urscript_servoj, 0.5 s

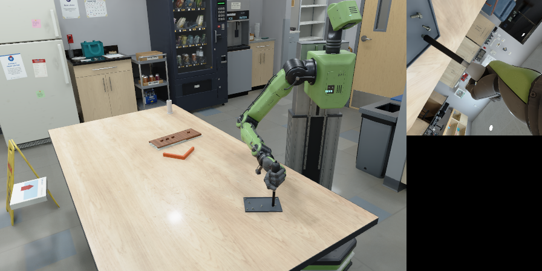R joints -15 39 108 -4 -52, 530 -344 141, 88 -47 -6, 47 88 -4, 0, tips 35 64 103, 20 37 68, 5 36 68, -9 33 62. Torso joints 680. Base. Camera 1522 -523 778, -92 -5 -40, -4 100 -4
servoj([-0.2621, 0.6735, 1.8859, -0.0714, -0.9148])
rq_move(255)
set_thumb([0.035, 0.064, 0.103])
set_index([0.020, 0.037, 0.068])
set_middle([0.005, 0.036, 0.068])
set_ring([-0.009, 0.033, 0.062])
set_torso([0.680])
set_base([0.000, 0.000, 0.0000])

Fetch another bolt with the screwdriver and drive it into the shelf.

servoj([-0.1999, 0.5525, 1.8868, -0.1495, -1.0262])
set_thumb([0.034, 0.065, 0.102])
set_index([0.021, 0.045, 0.058])
set_middle([0.005, 0.045, 0.058])
set_ring([-0.010, 0.044, 0.054])
set_base([0.000, 0.000, 0.0005])
